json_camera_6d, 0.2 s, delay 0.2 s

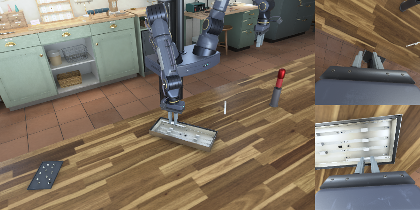R 80 84 1174, 5 84 53, -89 -21 42, 17. L 634 -379 1424, 5 85 53, -65 43 -63, 30. Base. Camera 742, -6 -85 -53
{"right": {"position": [0.080, 0.084, 1.174], "rotation": [-0.462, 0.493, -0.737, -0.885, -0.209, 0.415], "gripper": 0.017}, "left": {"position": [0.634, -0.379, 1.424], "rotation": [0.760, 0.310, -0.571, -0.647, 0.434, -0.627], "gripper": 0.030}, "base": [0.000, 0.000, 0.000]}

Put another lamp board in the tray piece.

{"right": {"position": [0.081, 0.101, 1.184], "rotation": [-0.463, 0.491, -0.738, -0.885, -0.208, 0.416], "gripper": 0.014}, "left": {"position": [0.633, -0.379, 1.424], "rotation": [0.760, 0.310, -0.571, -0.647, 0.435, -0.626], "gripper": 0.030}, "base": [0.000, 0.000, 0.000]}
